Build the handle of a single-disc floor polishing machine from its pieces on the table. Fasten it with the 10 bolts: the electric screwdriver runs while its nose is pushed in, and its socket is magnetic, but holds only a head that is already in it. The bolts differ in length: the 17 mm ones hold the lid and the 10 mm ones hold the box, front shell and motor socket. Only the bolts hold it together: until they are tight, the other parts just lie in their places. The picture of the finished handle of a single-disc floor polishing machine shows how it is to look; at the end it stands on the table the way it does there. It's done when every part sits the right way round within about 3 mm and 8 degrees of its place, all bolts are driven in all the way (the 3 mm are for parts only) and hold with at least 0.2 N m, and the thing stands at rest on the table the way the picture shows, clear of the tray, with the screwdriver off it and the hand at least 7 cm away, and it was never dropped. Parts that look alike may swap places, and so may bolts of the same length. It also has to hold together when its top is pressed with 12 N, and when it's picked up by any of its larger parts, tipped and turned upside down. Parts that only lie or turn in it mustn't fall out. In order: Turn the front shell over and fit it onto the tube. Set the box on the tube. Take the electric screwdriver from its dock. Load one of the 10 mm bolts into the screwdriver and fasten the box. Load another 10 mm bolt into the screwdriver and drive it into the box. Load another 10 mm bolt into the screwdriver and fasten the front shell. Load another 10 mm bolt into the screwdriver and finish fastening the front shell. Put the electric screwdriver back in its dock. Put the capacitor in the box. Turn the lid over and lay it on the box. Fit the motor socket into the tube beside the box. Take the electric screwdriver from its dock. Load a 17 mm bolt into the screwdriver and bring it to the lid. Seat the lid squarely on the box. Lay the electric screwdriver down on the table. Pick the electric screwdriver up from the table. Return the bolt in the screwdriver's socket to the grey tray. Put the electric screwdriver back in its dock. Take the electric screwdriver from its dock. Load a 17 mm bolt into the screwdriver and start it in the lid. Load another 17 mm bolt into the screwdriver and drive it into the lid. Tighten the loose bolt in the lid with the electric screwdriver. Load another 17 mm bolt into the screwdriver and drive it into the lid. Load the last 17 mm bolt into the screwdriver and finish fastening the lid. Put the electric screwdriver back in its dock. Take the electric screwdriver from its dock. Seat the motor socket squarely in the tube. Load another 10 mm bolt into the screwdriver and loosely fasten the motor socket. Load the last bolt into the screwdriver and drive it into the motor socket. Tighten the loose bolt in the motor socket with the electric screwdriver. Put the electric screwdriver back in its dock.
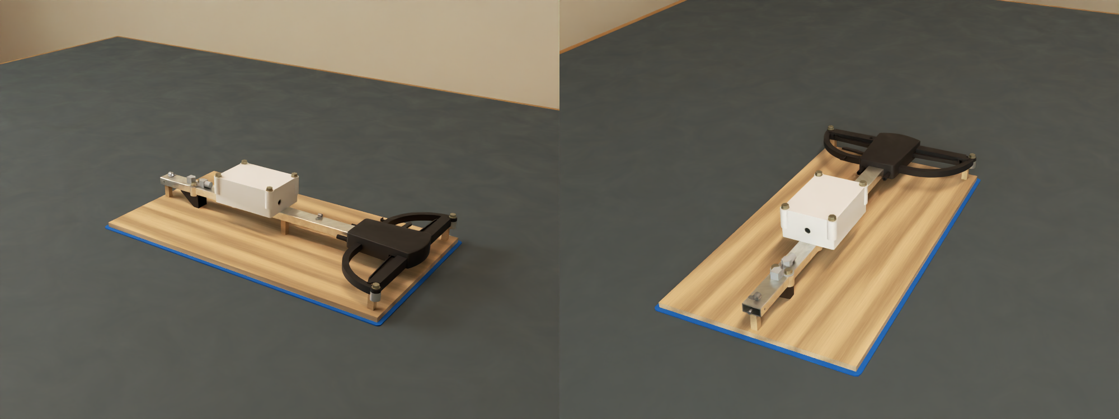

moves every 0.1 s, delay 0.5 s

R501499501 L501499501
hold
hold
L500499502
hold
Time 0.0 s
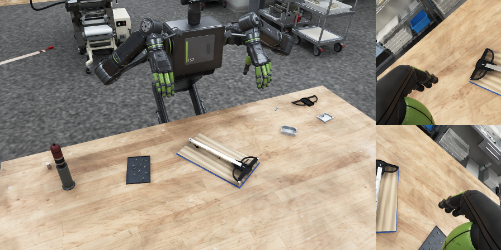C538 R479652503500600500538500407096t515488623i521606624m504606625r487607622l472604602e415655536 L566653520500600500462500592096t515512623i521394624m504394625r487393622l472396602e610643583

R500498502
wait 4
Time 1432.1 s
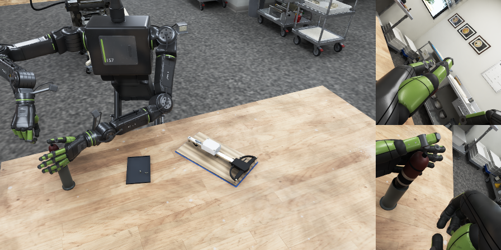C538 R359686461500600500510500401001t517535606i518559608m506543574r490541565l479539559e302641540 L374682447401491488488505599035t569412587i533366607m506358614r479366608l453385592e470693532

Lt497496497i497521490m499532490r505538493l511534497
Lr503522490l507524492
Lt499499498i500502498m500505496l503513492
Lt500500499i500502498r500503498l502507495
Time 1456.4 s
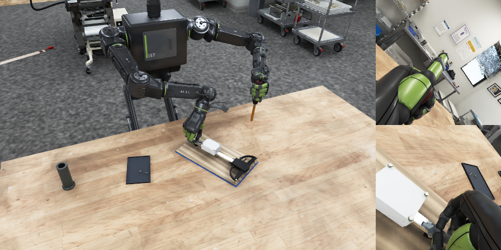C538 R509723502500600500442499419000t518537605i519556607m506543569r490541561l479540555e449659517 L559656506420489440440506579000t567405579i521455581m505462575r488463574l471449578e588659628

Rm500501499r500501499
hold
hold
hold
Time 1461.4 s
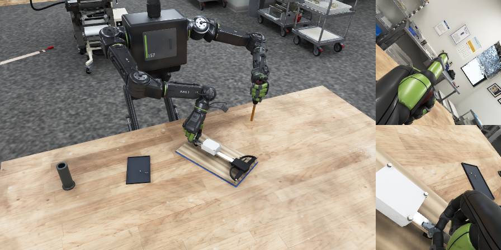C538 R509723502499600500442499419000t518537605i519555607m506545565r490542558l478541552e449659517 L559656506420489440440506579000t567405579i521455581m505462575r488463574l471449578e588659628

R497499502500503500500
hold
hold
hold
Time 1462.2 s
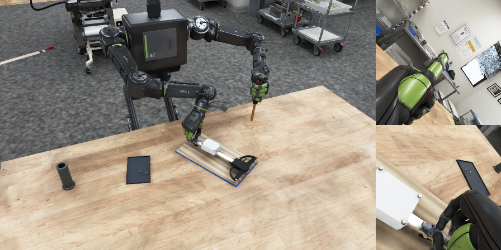C538 R508722502500600500437500422000t518537605i519555607m506545565r490542558l478541552e449659517 L559656506420489440440506579000t567405579i521455581m505462575r488463574l471449578e588659628

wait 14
Ri501497498
hold
hold
Ri500497499
hold
hold
Rt501503499
hold
hold
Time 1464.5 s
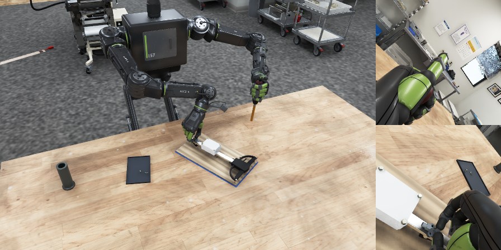C538 R508722502500600500437500422000t518537605i519555607m506545565r490542558l478541552e449659517 L559656506420489440440506579000t567405579i521455581m505462575r488463574l471449578e588659628

Ri501496498
hold
hold
hold
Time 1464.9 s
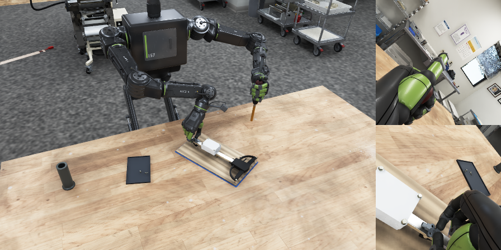C538 R508722502500600500437500422000t518537606i519555608m506545565r490542558l478541552e449659517 L559656506420489440440506579000t567405579i521455581m505462575r488463574l471449578e588659628

hold
hold
hold
hold
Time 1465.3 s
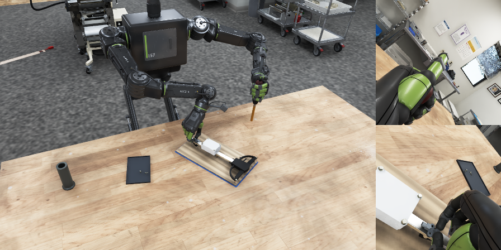C538 R508722502500600500437500422000t518537606i519555608m506545565r490542558l478541552e449659517 L559656506420489440440506579000t567405579i521455581m505462575r488463574l471449578e588659628

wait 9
R499499501499501500500
R499499501498503500500
R499500502496504501500
R498500502495504502500
R498500502496504501500
hold
R499500500499501500500
R499501500
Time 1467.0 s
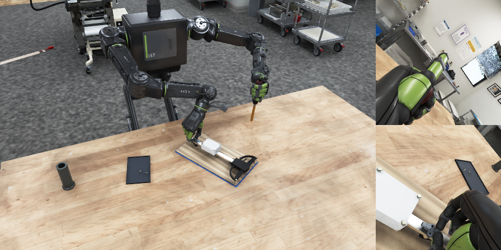C538 R507722502499600496434497425000t518537606i519555608m506545565r490542558l478541552e450659518 L559656506420489440440506579000t567405579i521455581m505462575r488463574l471449578e588659628

R499501501
R499501501
Rt500503499
hold
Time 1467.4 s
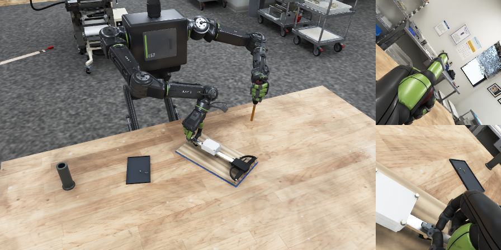C538 R507722502498600494432494427000t518537606i519555608m506545565r490542558l478541552e451660519 L559656506420489440440506579000t567405579i521455581m505462575r488463574l471449578e588659628

hold
Rt500502500
hold
hold
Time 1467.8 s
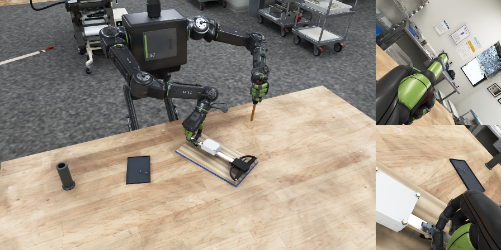C538 R507723502498600494432494427000t518537606i519555608m506545565r490542558l478541552e452660519 L559656506420489440440506579000t567405579i521455581m505462575r488463574l471449578e588659628

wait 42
Rt500501500i500498499
Rt500501500i500499500
Rt500498500i500502500
Rt500496501i500503500
hold
Ri500502500
Rt500498500
Rt500498500
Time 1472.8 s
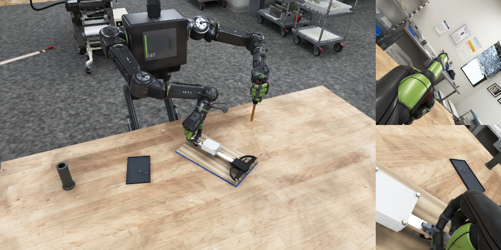C538 R507723502498600494432494427000t518537606i519556608m506545565r490542558l478541552e452660519 L559656506420489440440506579000t567405579i521455581m505462575r488463574l471449578e588659628

Rt500497500i500501500
hold
R499498500t500498501
R499494500t500501501i499501500m500499503r500500502l500500502
R499488500m500499505r500497503l500499504
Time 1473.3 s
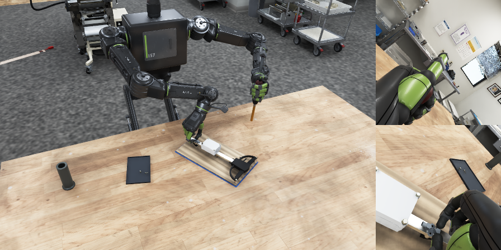C538 R507723502498600494432494427003t518534605i519559608m506545565r490542558l478541552e452660519 L559656506420489440440506579000t567405579i521455581m505462575r488463574l471449578e588659628

R498479500t500501500m500500506r500497504l500499503
R498475500i500501500m500500506r500498504
R498478500r500500502l500500502
R498484500r500500502
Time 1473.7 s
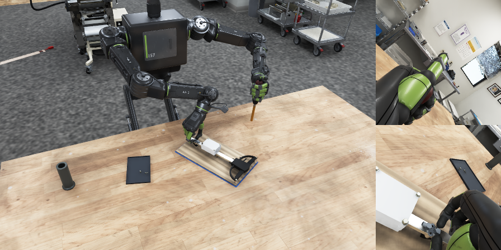C538 R507722502498600494432494427005t518532606i519560608m506544565r490542558l478541553e452660519 L559656506420489440440506579000t567405579i521455581m505462575r488463574l471449578e588659628

Rm500500501r500500502
Rm500500501l500500502
Rr500501502l501499502
hold
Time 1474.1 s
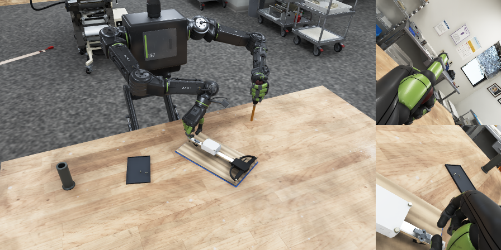C538 R507714502498600493432494427004t518533606i518561608m506543573r490539563l478540556e451656517 L559656506420489440440506579000t567405579i521455581m505462575r488463574l471449578e588659628

hold
hold
hold
hold
hold
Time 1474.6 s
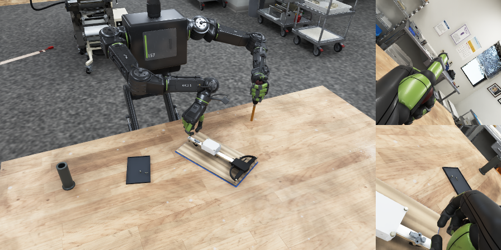C538 R507712502498600494432494427004t518533606i518561608m506543574r490540566l479539559e450655517 L559656506420489440440506579000t567405579i521455581m505462575r488463574l471449578e588659628

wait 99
Re504488499
Re506478499
R499498501e507475500
Re507475502
Re507480502
hold
L498501501501500500500
hold
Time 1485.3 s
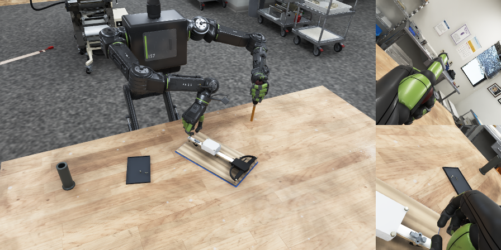C538 R507712502498600493432494427004t518533606i518561608m506543574r490540566l479539559e452648516 L559656506420489440440506579000t567405579i521455581m505462575r488463574l471449578e588659628

hold
hold
hold
L498498501
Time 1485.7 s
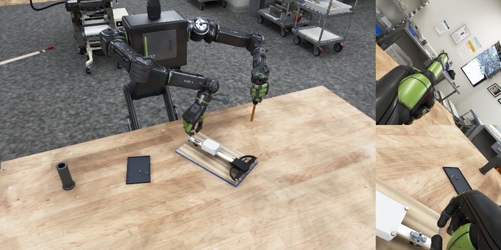C538 R507712502498600493432494427004t518533606i518561608m506543574r490540566l479539559e453642517 L559656506420489440440506579000t567405579i521455581m505462575r488463574l471449578e588660628

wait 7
R498496500 L495498499
R497492500500499500500e498501498 L489498496500499499500
R491489496500496500500 L478496489m500500496e494522488
R483488491501492500500e478497487 L467495483500498499500
R472488484501488500500e466489482 L459492478r500500497
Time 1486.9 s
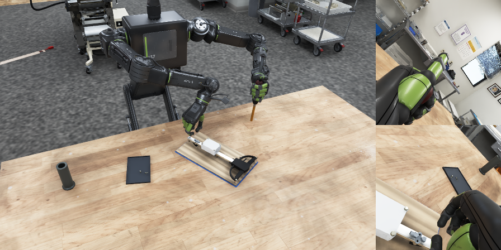C538 R507712502498600494432494427004t518533606i518561608m506543574r490540566l479539559e453643517 L559656506421489440440506579000t567405579i521455581m505462575r488463574l471449578e588660628

R461495480502483501500t500501500i500499500 L454499477501497500500e469555466
R457495476501480501500t500502499i500498499e447481482 L453493477500497500500
R455500476502479501500t500504498i500496498m500500497r500500498l500500498 L453498478502497500500i500501497
R455496475502478500500r500500497l500500497 L456490479500497500500
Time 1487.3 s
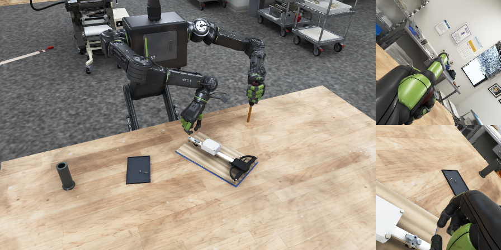C538 R504708500498600494436494423004t518533606i518561608m506543574r490540566l479539559e448641514 L552654502421489439438507578000t567405579i521455581m505462575r488463574l471449578e586670623

R454498475502478500500m500500497e436488494 L458492479500497500500r500500497l500501499
R454500476501478500500t500501500i500499500m500500497r500500497l501500497 L465495482i500501496
R455500477501478500500t500501500i500499500m500500497r500500497 L476496488500498499500
R454501477502479501500t500498502i500502502m500500502r500500502l500500502 L488499495m500500496
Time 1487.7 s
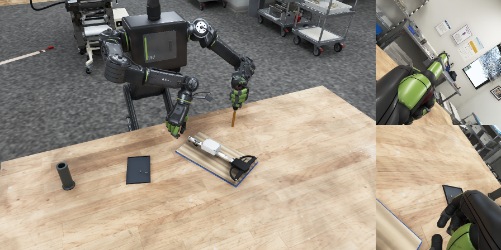C538 R487707490498600496460495408002t518535605i518559607m506543573r490540565l479539559e426635506 L532654491424490436436505576000t567405579i521455581m505462575r488463573l471449578e571692607

R454498475501479500500m500501504l500499503e438497517 L495497500r500500497
R455498475501479500500
R456500475501479500500m500500502r499500502l500500502
R462503478501482499500m500500502
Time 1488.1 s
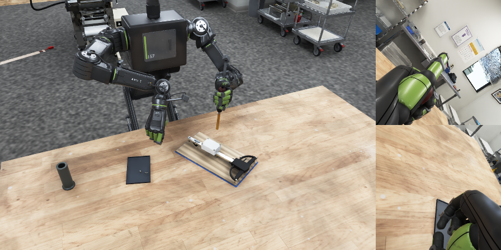C538 R468707479499600498492498400000t518537605i519557606m506543569r491540561l479539555e398631505 L518652483426490434433506574000t567405579i521456581m505462575r488463573l470449578e556699595

R470506483500486499500e475502514
R482507490500491500500
R492505496500496500500 Lm501500496
R498504500
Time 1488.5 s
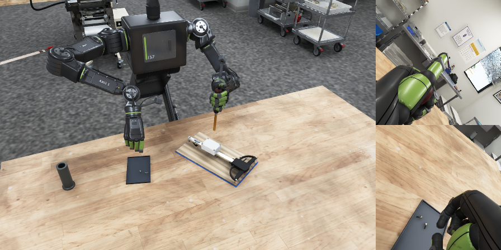C538 R446707467500600500527500404001t518535606i519559608m506544573r490540565l479539559e373631513 L517652483426490433433506574000t567405579i521456581m505462574r488463573l471449578e555700594

hold
R501499501
Lr500500497
hold
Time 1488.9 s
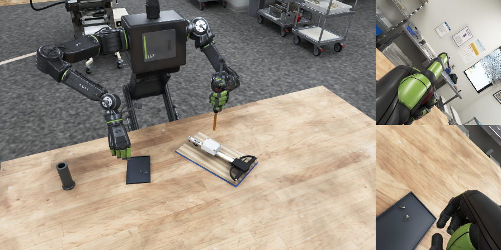C538 R439710463500600500537500407002t518535606i519559608m506544574r490540566l479539559e366632517 L517652482426490433433506574000t567405579i521456581m505462574r488463573l471449578e555699594

hold
hold
hold
hold
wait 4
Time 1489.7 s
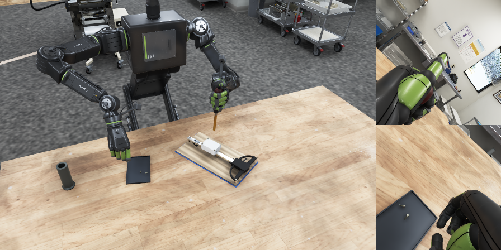C538 R439711463500600500537500407002t518535606i519559608m506544574r490540566l479539559e366632517 L517652482426490433433506574000t567405579i521456581m505463574r488463573l471449578e555699594

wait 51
R501499501500501500500
R502500501499507500500
R504501501498515499500i500499500
R508503501497526498500
R511504500496535496500
R513504499496540495500e536508481
R513505499496542495500 Le501501498
R514505500496543494500e544510483
R512506502497542493500
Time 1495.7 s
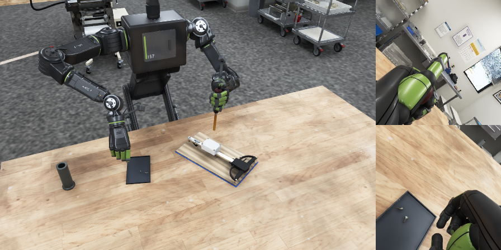C538 R441712463502600498516498401001t518535606i519559608m506544574r490540566l479539559e370634515 L517652482426490433433506574000t567405579i521456581m505463574r488463573l471449578e555699594

R512502500497540492500 Lm500500496
R510506500499536493500e534513493
R508503500499526495500
R505500500499516497500 Ll500501499
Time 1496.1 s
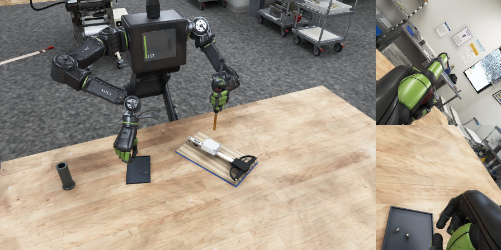C538 R447715462506599490456494410001t518535606i519559608m506544574r490540566l479539559e386639507 L517653482426490433433505574000t567405579i521456581m505463574r488463573l471449578e555700594

R502499501500508498500
R500499501
Lr500500496
hold
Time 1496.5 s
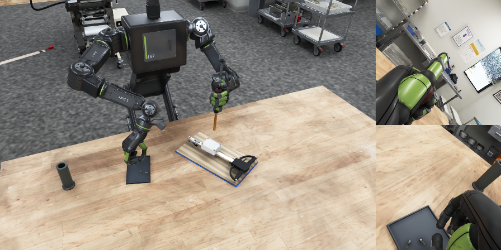C538 R451717461510598483418499443001t518535606i519559608m506544574r490540566l479539559e399644505 L517652482426490433433505574000t567405579i521456581m505463574r488463573l471449578e555700594

hold
Lm500500495
L500498501
hold
Li500501496
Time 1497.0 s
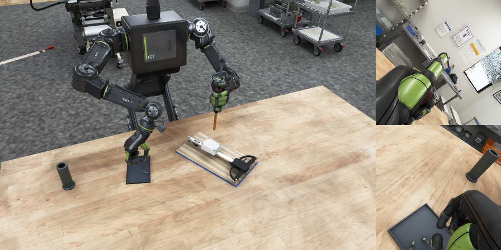C538 R452717461510598483414500449001t518535606i519559608m506544574r490540566l479539559e401644504 L517652482426489433433506574000t567405579i521456581m505463574r488464572l470450578e555700594

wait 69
R500500501
R500504501
R500510501
R501516501499500500500
R501520501
R500520500
R500517500e506508500
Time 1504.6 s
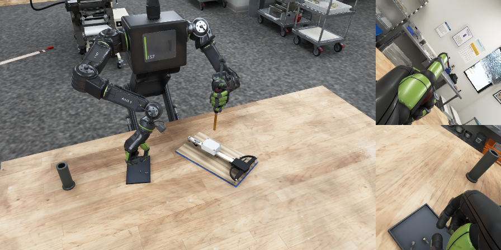C538 R452717461510598483414500449001t518535606i519559608m506544574r490540566l479539559e401645504 L517652482426489433433506574000t567405579i521456580m505463574r488464572l470450578e555700594

R500512501
R500508502
R500504501
R499503501
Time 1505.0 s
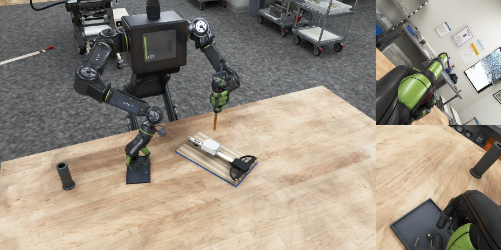C538 R452725461510598482414500449001t518535606i519559608m506544574r490540566l479539559e403650505 L517652482426489433433506574000t567405579i521456580m505463574r488464572l470450578e555700594

hold
Ri499500500
hold
Rt499500501
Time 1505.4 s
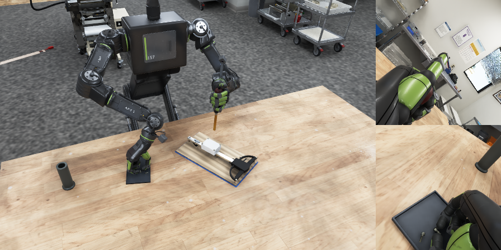C538 R452730461510598482414500449001t518535606i519558608m506544574r490540566l479539559e404651505 L517651483426489433433506574000t567405579i521456580m505463574r488464572l470450578e555700593

hold
R499502502i499501501
hold
R498501503t500499501i500500501
Rt500501499i500498499m500500499
R499502503t500504498i501496498m500500497r500501498l500501498
Rt500505498i501495498r500500497l501500497
Rm500500497l501501497
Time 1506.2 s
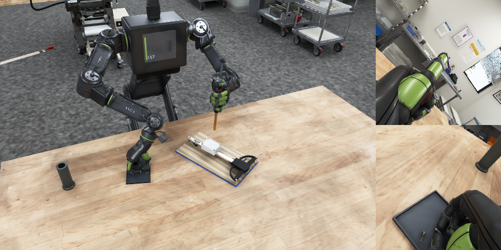C538 R452730461510598482414500449000t518536606i518559607m507544574r490540566l479539559e404652505 L517652482426489433433506574000t567405579i521456580m505463574r488464572l470450578e555700593

R499500501t500503499i500497499m500500497r500500497l501501498
Rm500500497r500500497l501500498
Ri500497499m500500497l500500498
Rt500503499m500500497r500501497l500500498
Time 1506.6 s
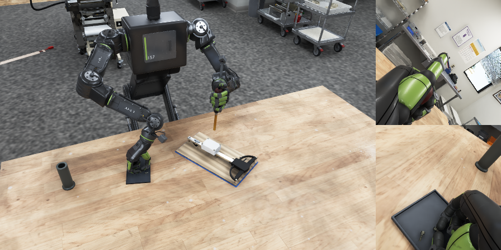C538 R452730461510598482414500449000t518540604i519554605m507544571r490540563l479539557e404652505 L517652482426489433433506574000t567405579i521456580m505463574r488464572l470450578e555700593

Rm500500497r500501497l500500498
Rm500500497l500501498
Rm500500497r500501498l500501498
Ri500496499m500501498
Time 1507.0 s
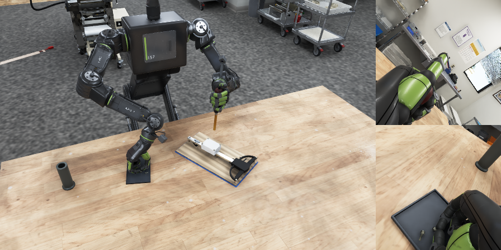C538 R452730461510598482414500449000t518540604i519554606m507544567r490540560l479540554e404652505 L517652482426489433433506574000t567405579i521456580m505463574r488464572l470450578e555700593

R500498501r500501499l500501499
R500496501i501496499r500501499
R500494501t501504499
R499491501t501505498i501496498r500501499
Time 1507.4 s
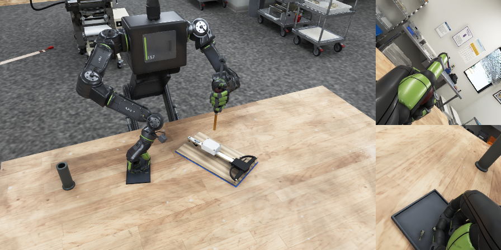C538 R452730461510598482414500449000t518540604i519554606m507544564r490541557l478541552e404652505 L517652482426489433433506574000t567405579i521456580m505463574r488464572l470450578e555700593

R499490501
hold
R500497501
R500498501
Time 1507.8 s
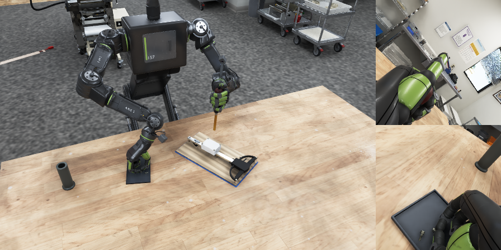C538 R452729461510598482414500449000t518540605i519553607m507545563r490542556l478542551e403651505 L517652482426489433433506574000t567405579i521456580m505463574r488464572l470450578e555700593

hold
hold
hold
hold
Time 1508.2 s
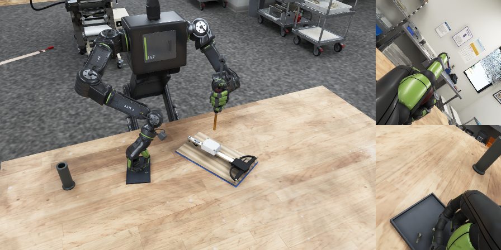C538 R452727461510598482414500449000t518540605i519553607m507545563r490543556l478542551e403650505 L517652482426489433433506574000t567405579i521456580m505463574r488464572l470450578e555700593

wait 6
R500497501 L498499500500500501500
R500494500 L496501498501500504500
R499489500499499499500 L492503493501501508500
R498484501497496498500 L486506488501501513500
R497482501495492498500e486488501 L482508484502501517500
R496484503492487497500 L480509483502502519500
R495486505488484496500 L481508482502502520500
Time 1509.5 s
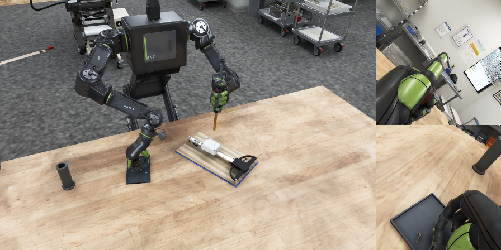C538 R452726461510598482414500449000t518540605i519553607m507545563r490543556l478542551e403650505 L516652482427488433433503574000t567405579i521456580m505463574r488464572l470450578e553701593

R495488506486482496500 L481510481502503520500
R495488506486481497500 L481509481501504520500
R495489506485481498500 L482510481501504519500
R495488505484481499500e469506512 L482510481501505519500e482497487
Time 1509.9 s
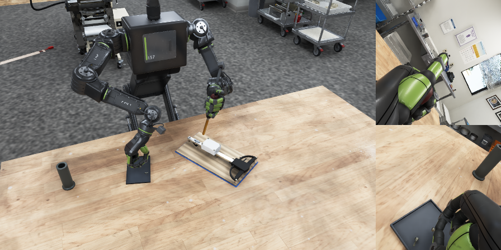C538 R452720461514596478418499442000t518540605i519553607m507545563r490543556l478542551e396645505 L511654476429474434435489575000t567405579i521456580m505463574r488464572l470450578e540706588

R495488505483482499500 L481509482500506519500e490493486
R494488506483482499500e469512516 L481510482500506519500
R495487506482483500500 L481509482500507519500e492489484
R495488505482484500500e474512517 L481509482500508519500
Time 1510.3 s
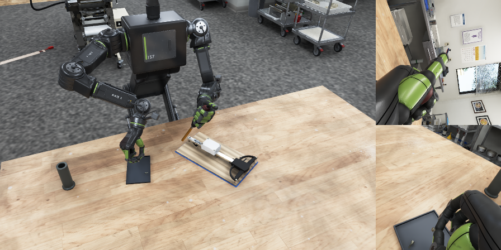C538 R450715463527590465437489423000t518540605i519553607m507545563r490543556l478542551e383644508 L503659468436455438445470578000t567405579i521456580m505463574r488464572l470450578e525707583

R498488504483485500500e477514517 L482506483498508517500
R500492504485488501500 L486509485499507514500e503483481
R505490501489492501500t501505498 L491504490500505511500
R508491500494496500500 L496501494500503506500
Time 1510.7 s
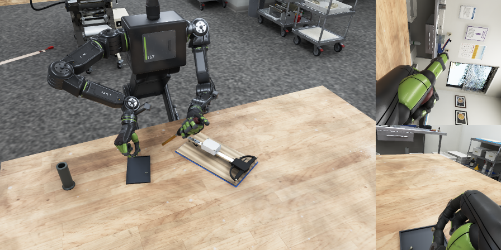C538 R447709464540578451461466414000t518540605i519553607m507545563r490543556l478542551e370648515 L494664458448436444466455583000t567405579i521456580m505463573r488464572l470450578e521705577

R508494500 L498500498500501502500
R505496500i501495497 L500498501
L500499502501500500500
R501498501
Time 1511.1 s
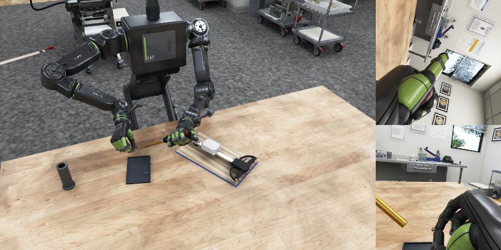C538 R447705465548568444476449417000t518540605i519553607m507545563r490543556l478542551e364651519 L488666452457425450484452586000t567405579i521456580m505463573r489464572l470450578e522698569

Ri500495497
hold
hold
L501497501500500501500
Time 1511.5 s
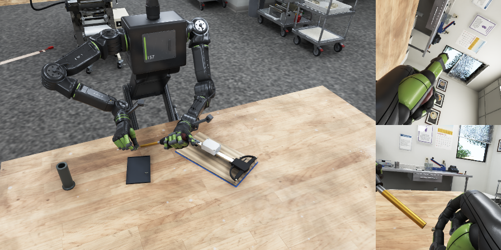C538 R450704464550566443478447418000t518541605i520553607m507545563r490543556l478542551e365651518 L487667451459423451487452587000t567405579i521456580m505463573r489464572l470450578e521697569

hold
hold
hold
L500498502
